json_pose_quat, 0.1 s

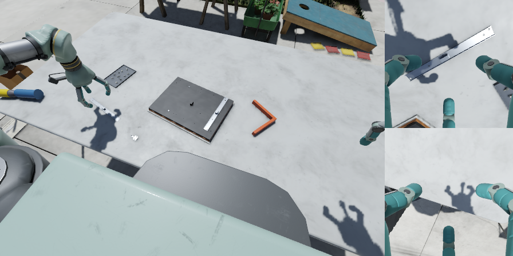R 383 -343 1029, -1 0 -100, -16 -99 0, 79, tips 0 -48 146, 41 24 146, -41 24 146. L 404 575 841, -1 -1 -100, 32 95 -1, 80, tips 0 48 146, 42 -24 146, -42 -24 147. Base. Head 20 59. Camera 88 24 1376, 49 18 -85, 34 -94 0
{"right": {"position": [0.383, -0.343, 1.029], "rotation": [0.001, -0.997, 0.081, 0.003], "gripper": 0.079, "thumb": [0.000, -0.048, 0.146], "index": [0.041, 0.024, 0.146], "middle": [-0.041, 0.024, 0.146]}, "left": {"position": [0.404, 0.575, 0.841], "rotation": [0.003, -0.162, -0.987, 0.005], "gripper": 0.080, "thumb": [0.000, 0.048, 0.146], "index": [0.042, -0.024, 0.146], "middle": [-0.042, -0.024, 0.147]}, "base": [0.000, 0.000, 0.000], "head": [0.348, 1.021]}

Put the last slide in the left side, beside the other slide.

{"right": {"gripper": 0.080, "thumb": [0.000, -0.047, 0.147], "index": [0.042, 0.024, 0.146]}, "left": {"position": [0.401, 0.585, 0.819], "rotation": [-0.001, -0.151, -0.988, 0.003], "index": [0.042, -0.024, 0.147], "middle": [-0.041, -0.024, 0.146]}, "head": [0.345, 1.021]}
